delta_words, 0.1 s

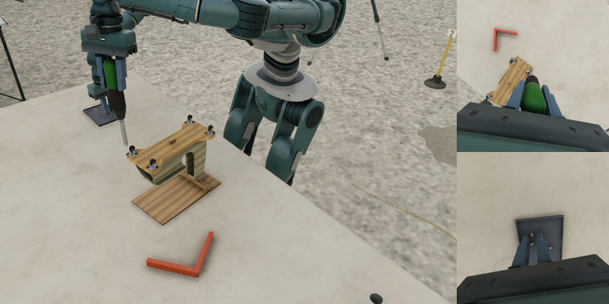R -457 770 1305, 0 100 -1, -68 -1 -73, 15. L -264 414 822, -4 99 -14, -95 1 31, 34. Base. Camera 800, 0 60 80, 100 0 0

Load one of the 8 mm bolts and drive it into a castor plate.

R right 0 tipaway 0 L right 1 down 4 tipaway 0 close 34 B500500500
